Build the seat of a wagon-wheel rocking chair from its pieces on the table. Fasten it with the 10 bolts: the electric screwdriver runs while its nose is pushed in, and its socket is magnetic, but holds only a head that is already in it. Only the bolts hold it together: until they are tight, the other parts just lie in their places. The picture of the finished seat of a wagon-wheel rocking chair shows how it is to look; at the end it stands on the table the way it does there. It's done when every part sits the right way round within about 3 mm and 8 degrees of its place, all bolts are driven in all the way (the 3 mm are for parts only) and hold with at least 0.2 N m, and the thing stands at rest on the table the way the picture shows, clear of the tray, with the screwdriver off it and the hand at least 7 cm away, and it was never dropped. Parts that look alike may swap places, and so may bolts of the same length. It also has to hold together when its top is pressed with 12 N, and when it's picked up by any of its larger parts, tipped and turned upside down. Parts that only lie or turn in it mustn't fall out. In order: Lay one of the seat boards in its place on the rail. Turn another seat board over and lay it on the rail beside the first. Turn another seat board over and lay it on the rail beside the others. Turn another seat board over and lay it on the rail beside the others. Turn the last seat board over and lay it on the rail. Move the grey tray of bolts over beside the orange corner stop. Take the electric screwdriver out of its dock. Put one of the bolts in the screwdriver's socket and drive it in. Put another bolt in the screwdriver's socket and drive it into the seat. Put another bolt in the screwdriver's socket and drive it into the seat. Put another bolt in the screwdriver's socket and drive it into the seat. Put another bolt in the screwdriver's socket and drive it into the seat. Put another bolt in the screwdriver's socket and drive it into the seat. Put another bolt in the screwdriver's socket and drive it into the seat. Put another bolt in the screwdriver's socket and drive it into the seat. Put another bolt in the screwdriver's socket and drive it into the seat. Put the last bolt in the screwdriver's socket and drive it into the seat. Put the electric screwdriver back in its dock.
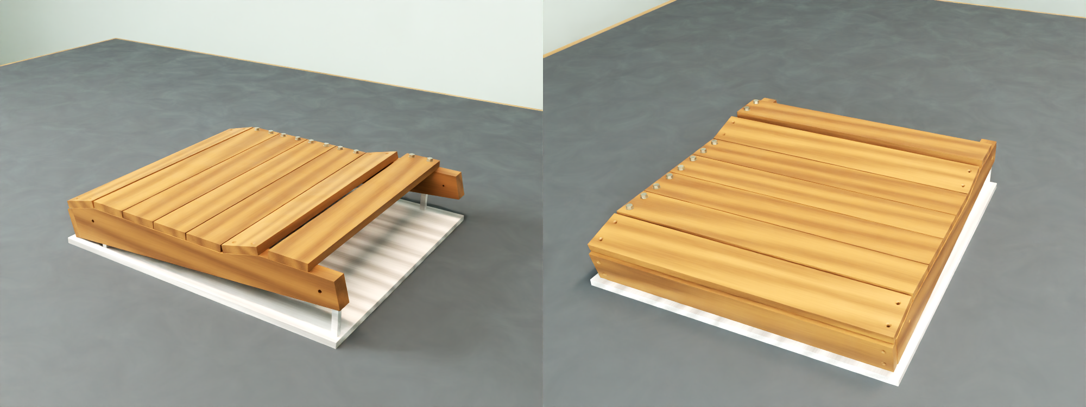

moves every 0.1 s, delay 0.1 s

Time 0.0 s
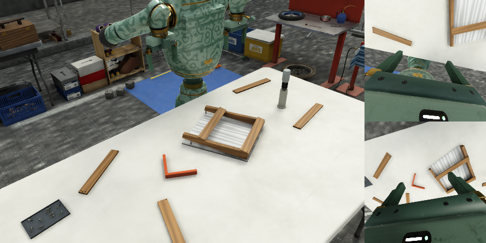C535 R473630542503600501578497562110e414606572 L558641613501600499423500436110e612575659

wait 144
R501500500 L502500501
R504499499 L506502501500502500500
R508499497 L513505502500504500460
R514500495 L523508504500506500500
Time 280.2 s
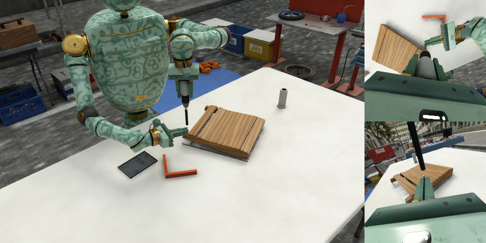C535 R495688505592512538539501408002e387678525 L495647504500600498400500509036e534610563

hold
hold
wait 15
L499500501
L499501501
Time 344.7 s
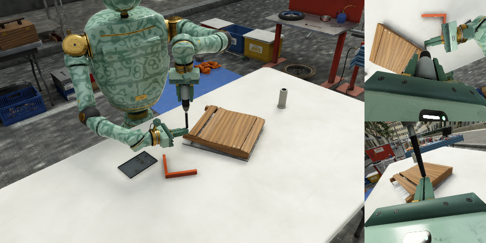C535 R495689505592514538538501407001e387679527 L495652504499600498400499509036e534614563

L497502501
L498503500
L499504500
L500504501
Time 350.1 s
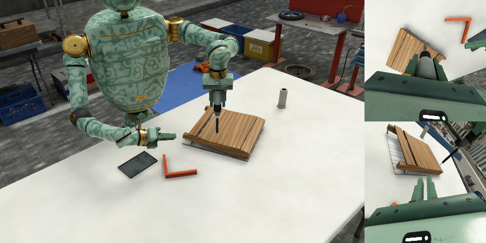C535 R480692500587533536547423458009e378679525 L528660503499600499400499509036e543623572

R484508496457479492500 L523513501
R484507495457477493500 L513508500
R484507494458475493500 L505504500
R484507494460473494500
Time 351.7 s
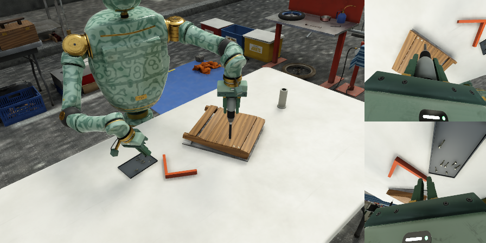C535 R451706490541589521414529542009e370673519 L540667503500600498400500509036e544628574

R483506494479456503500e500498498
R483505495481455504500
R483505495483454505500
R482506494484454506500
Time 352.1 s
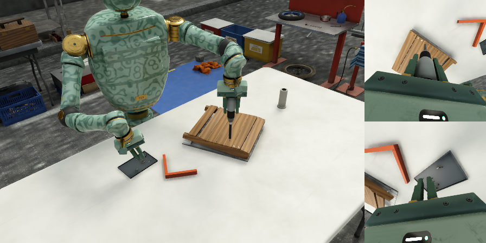C535 R444709487524596513409527468009e369672518 L540667503500600498400500509036e544628574

R483506494486454506500e500498499
R484506494489454507500
R486507495491457508500
R489507496494464507500
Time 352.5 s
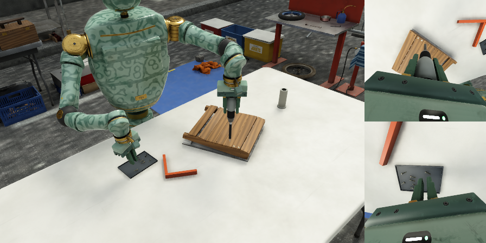C535 R436712484509600504452507413009e369671517 L540667503500600498400500509036e544628574

R492506498496473505500
R495505499498483503500
R497503500499491502500
hold
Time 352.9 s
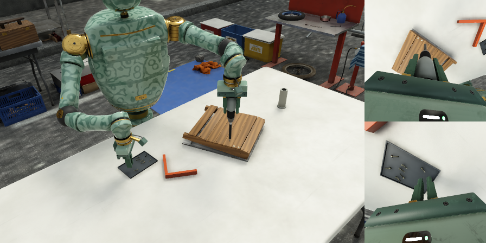C535 R433715483500600499493499400009e369670516 L540667503500600498400500509036e544628574

hold
hold
hold
hold
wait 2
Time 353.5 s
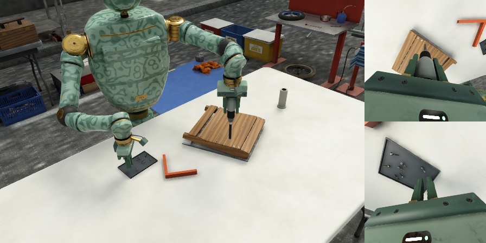C535 R433715483499600498495498400009e369670516 L540667503500600498400500509036e544628574

hold
hold
hold
hold
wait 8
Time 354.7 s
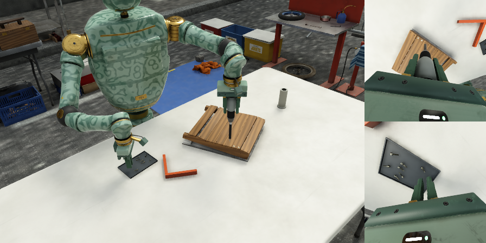C535 R433715483499600498495498400009e369670516 L540667503500600498400500509036e544628574

hold
hold
hold
hold
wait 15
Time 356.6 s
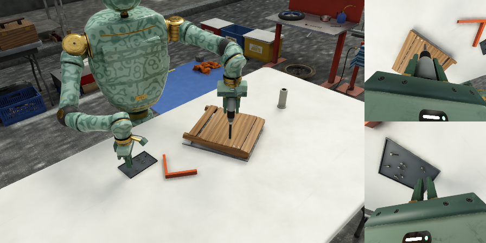C535 R433715483499600498495498400009e369670516 L540667503500600498400500509036e544628574

hold
hold
hold
hold
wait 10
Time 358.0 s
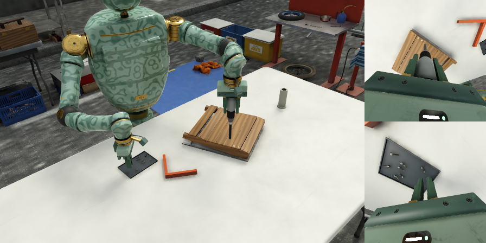C535 R433715483499600498495498400009e369670516 L540667503500600498400500509036e544628574

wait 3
R501501500 L500500501
R504504500500499500500 L500502501
R507508501499498500500e509506505 L500505501
R508511501499498500500 L500508500
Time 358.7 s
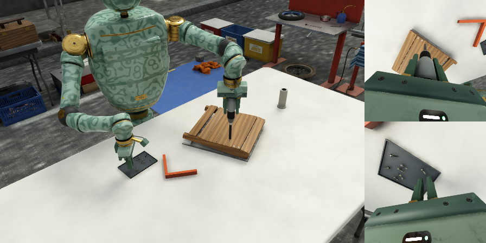C535 R434716483499600498496498400009e370670516 L540668503500600498400500509036e544628574

R506511501500498500500 L500509500
R503507500 L499506501
R500504500 L500504501
R500503501 L502503500
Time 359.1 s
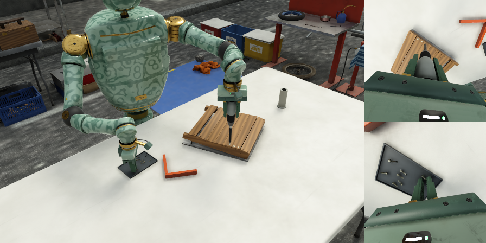C535 R436721483499600498498498400009e373672518 L540672503500600498400500509036e544631574

R500504501 L501502501
R500504500 L498500502
R500503500 L496500502
L497500499
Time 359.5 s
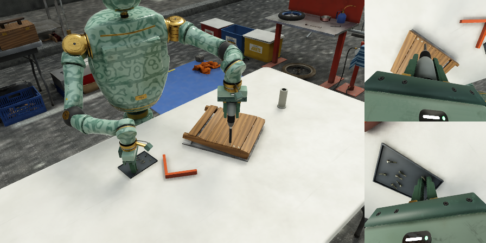C535 R436722483499600498498498400009e374673519 L540673503500600498400500509036e544631574

L500500497
L503500499
L503501501
L499500502
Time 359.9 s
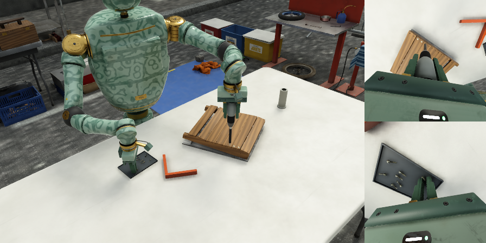C535 R436722483499600498498498400009e374673519 L540673503499600499400500509036e543631574

L497498501
L499499498
L501499498
L501498502
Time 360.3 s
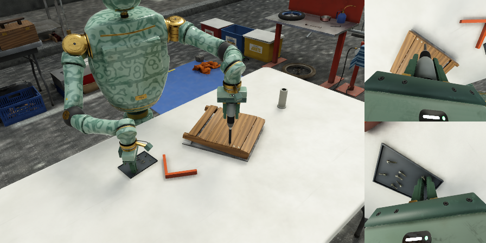C535 R436722483499600498498498400009e374673519 L540673502500600499400500509036e543632574

L500499504
L500501501
L499501498
hold
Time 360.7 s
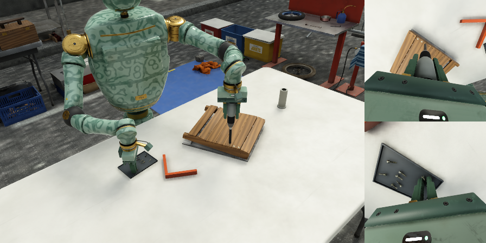C535 R436722483499600498498498400009e374673519 L540674503499600498400500509036e544632575

hold
hold
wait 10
R500501501500500500497
L500501501
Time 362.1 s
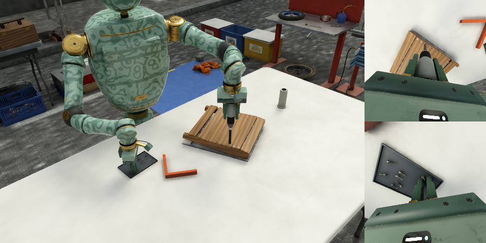C535 R436722483499600498498498400009e374673519 L540674503500600498400500509036e544632574

R500500501 L500503501
L500504501
R500500501500500500495 L500505500
L500506501
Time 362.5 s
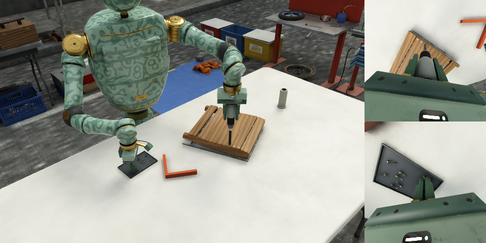C535 R436722483499600498498498400002e374673519 L540675503500600498400500509036e544633574

R500500500 L500505501
L500505500
L500505500
R500497500500501500500
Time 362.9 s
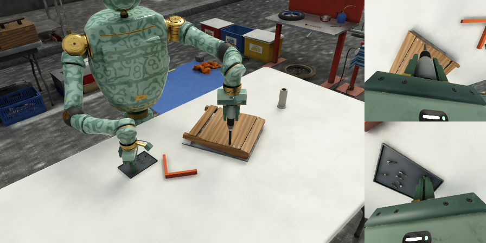C535 R436722483499600498498498400002e374673519 L540676503500600498400500509036e543633574

R500493500500502499500
R501489500501508498500
R503486501502516497500
R506485502504525495500
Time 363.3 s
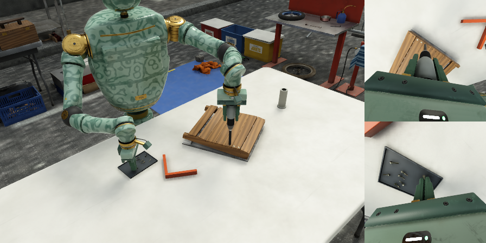C535 R437719483501600499489499401002e373672518 L540676503500600498400500509036e543633574

R509485503506533493500
R512488505509540493500e500502501 L500504501
R514491506511544493500
R515492506512545494500
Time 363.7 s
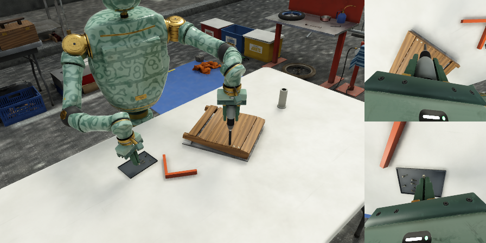C535 R441713485512599506440512421002e372672518 L540676503500600498400500509036e543633574

R515492506514546494500 L500504500
R516492506517545495500e502504505
R516492506518544496500 L500504501
R516492506519543497500
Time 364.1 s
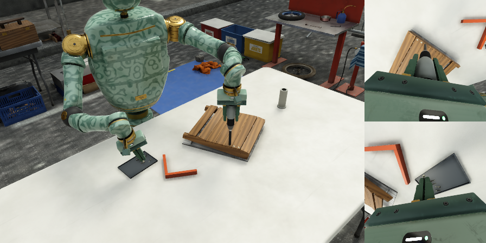C535 R447709488528595515406530482002e372673519 L540676503500600498400500509036e543633574

R516492507521542498500
R515492507524542499500e503504504 L500504500
R515492507525541499500 L500505500
R516491506526540500500
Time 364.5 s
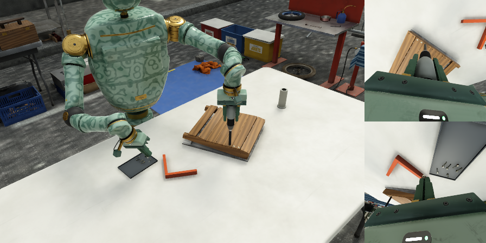C535 R454706491543587523419526552002e373675520 L540676503500600498400500509036e543634574

R516491506528539501500
R516491506530538501500
R515491506531536502500e504505506
R515491506533535503500 L500504501
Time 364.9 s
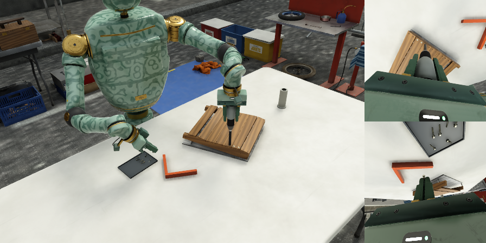C535 R462702493558576529463493593002e374676522 L540677503500600498400500509036e543634574

R515491506534534504500
R515491506535532504500 L500505501
R515491506536531504500
R515491506538529505500
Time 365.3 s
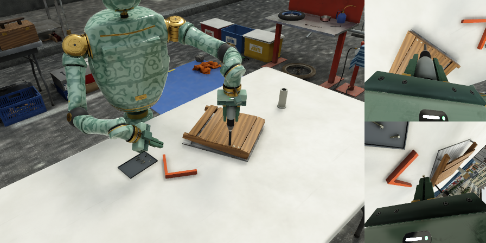C535 R468698495571562533512443582002e376677523 L540677503500600498400500509036e543634575

R515491506539528506500e505504505
R514490506540526507500
R514490506541524507500
R515490506542522507500 L500504500
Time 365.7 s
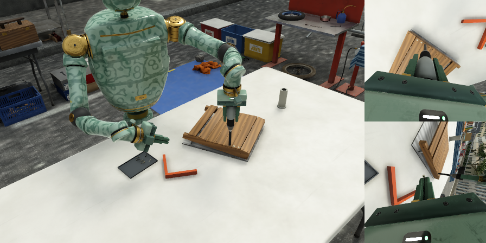C535 R475694498580548535542412524002e378679525 L540677503500600498400500509036e544634575

R515491506542521507500
R514491506543519508500e506503505
R514491506544516508500 L500505501
R515492506544514509500
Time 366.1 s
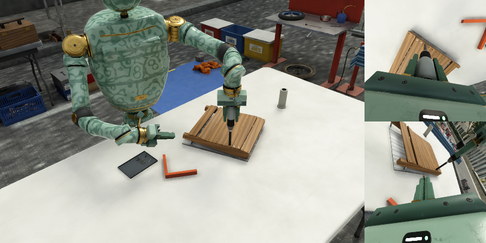C535 R481690500587532537547425453002e380679526 L540677503500600498400500509036e543634574

R515494506544513509500
R515496507541511508500 L500504500
R516498508537508507500
R516500508528505506500
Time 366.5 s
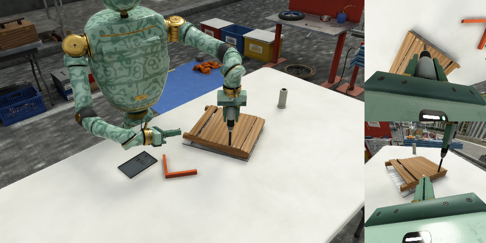C535 R488688503591518538541476412002e383680527 L540677503500600498400500509036e543634574

R515501507519503504500
R512501505510501502500
R508500504
R504500502
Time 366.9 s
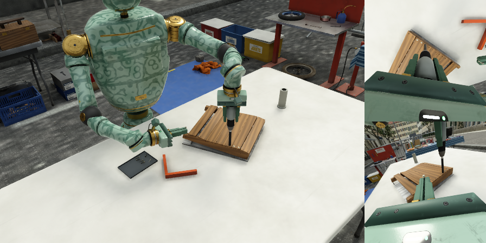C535 R494688505591512539539501408002e388680529 L540677503500600498400500509036e543634574

R501500500500501500500
R500500500 L500501501
L500498501
R500500500 L501498500
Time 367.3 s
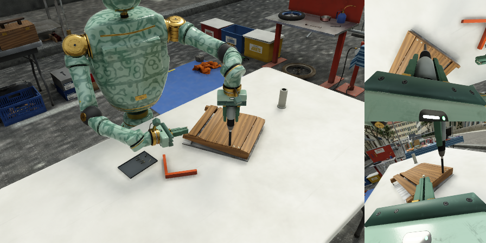C535 R495688505592512538538501407002e389680529 L540677503500600498400500509036e543634574

L501498500
L500498501e499503500
L500497502
L499497502
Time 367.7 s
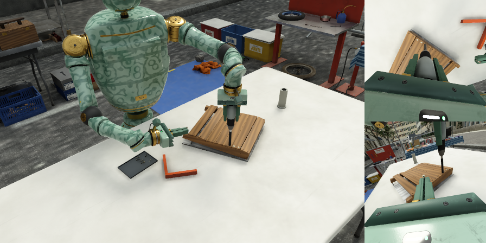C535 R495688505592512538538501407002e389680529 L540676503499600498400499509036e543634574

L499497501
L499497500
L500497500
L501497501
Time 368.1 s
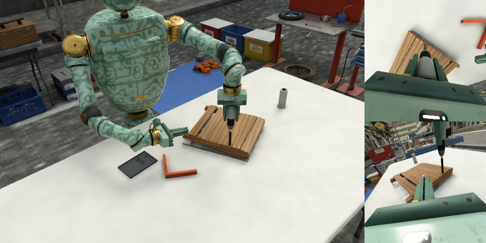C535 R495688505592512538538501407002e389680529 L540676503500600498400500509036e543634575

L500496502
hold
L499498500
hold
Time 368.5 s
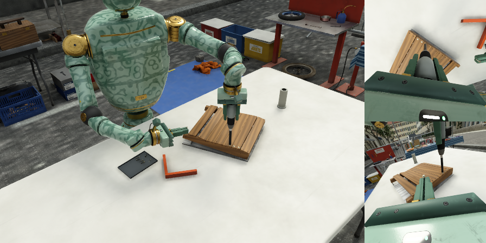C535 R495688505592512538538501407002e389680529 L540675503500600498400500509036e543634575

hold
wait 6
L500495500
L499490500
L495483501
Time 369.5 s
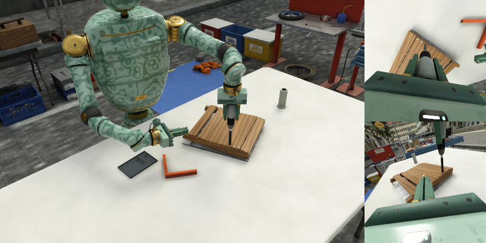C535 R495688505592512538538501407002e389680529 L540675503500600498400500509036e543633574

L490478501
L481474501
L472473501
L463473501
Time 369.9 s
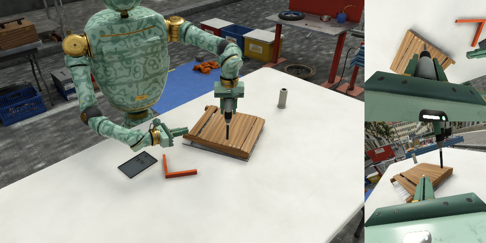C535 R495688505592512538538501408002e389680529 L535666503500600498400500509036e544628573

L456474501
L452475500
L452476500
L453479501
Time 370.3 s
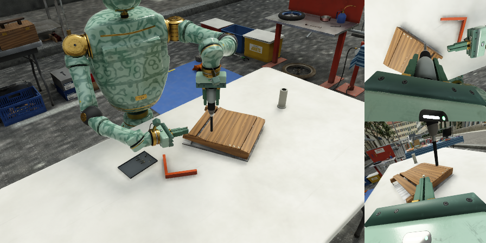C535 R495688505592512538538501408002e389680529 L518656504500600498400500509036e542619570

L456482502e486486486
L464487502
L473492501
L483497500
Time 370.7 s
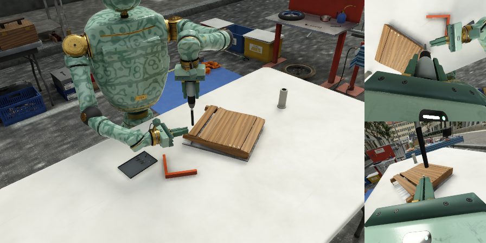C535 R495688505592512538538501408002e389680529 L499648505500600498400500509036e536613564

L492501500
L497503501
L499503501
L500503501
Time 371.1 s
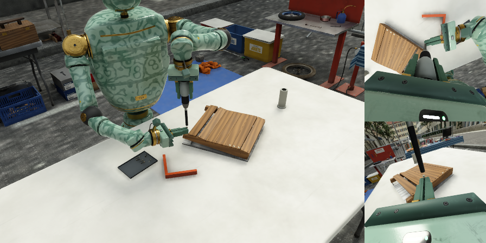C535 R495688505592512538538501407002e389680529 L495649505500600499400500509036e534612563

L500502500
L500502500
L499502501
L499502501
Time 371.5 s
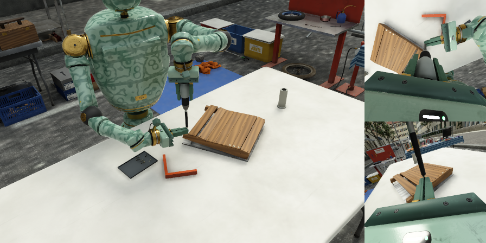C535 R495688505592512538538501407002e389680529 L495651504500600498400500509036e534614563

L500502501
L500503501
L500503501
L499502500
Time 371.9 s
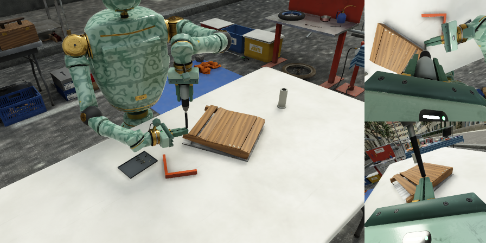C535 R495689505592513538538501407002e389680529 L495652505500600499400500509036e534615563

L499501499
L500501499
L501502501
L501502502
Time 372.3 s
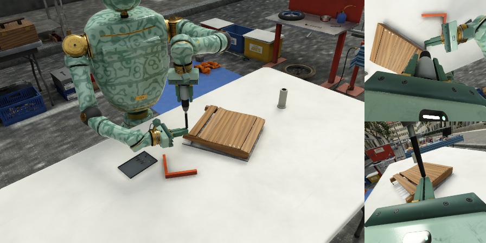C535 R495689505592513538538501407002e388680529 L495652504500600499400500509036e534615562

R500497501 L500501503
L498501502
L497502500
L497503500
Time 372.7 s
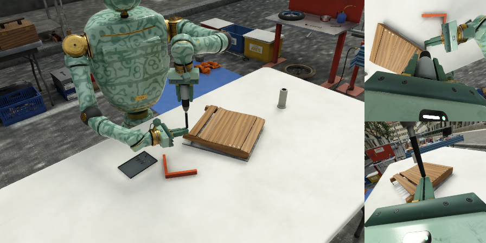C535 R495689505592513538538501408002e389680529 L495652505500600498400500509036e535615563

L499504500
L500504501
L500503501
L499503501
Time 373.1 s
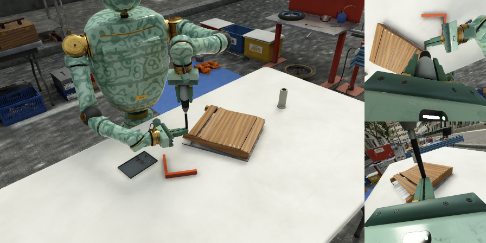C535 R495689505592513538538501407001e389680529 L494653505500600498400500509036e534615563

L499502501
L499498500
L499495500
L499496500
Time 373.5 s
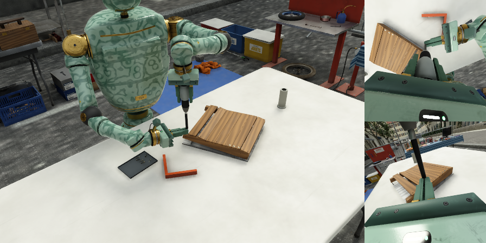C535 R495688505592513538538501407002e388680529 L495653504500600499400500509036e534615563

hold
hold
hold
hold
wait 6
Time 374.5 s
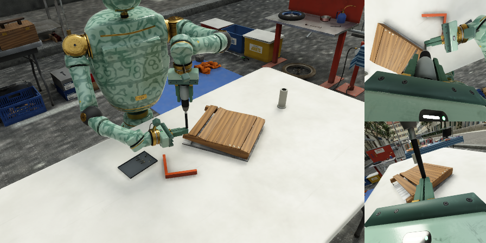C535 R495688505592512538538501407001e389680529 L494652504500600499400500509036e534614562

hold
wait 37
R500500501500500500514
R500500501500500500513
hold
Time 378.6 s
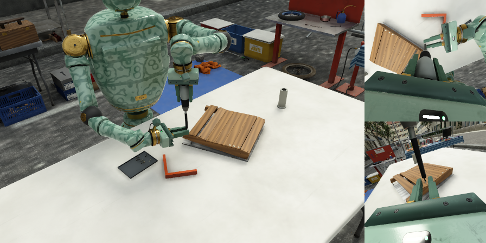C535 R495688505592512538538501407015e389680529 L494652504500600499400500509036e534614563

hold
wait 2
L500497501
L499493501
R498499500 L501490501
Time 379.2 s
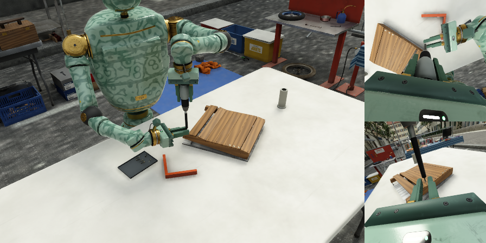C535 R495688505592512538538501407014e389680529 L494652504500600498400500509036e534614563

R494499498 L505488501
R489501496498499502500 L513490501
R485503494494499505500 L521496501e507504507
R481505492490499508495e484498492 L529504502
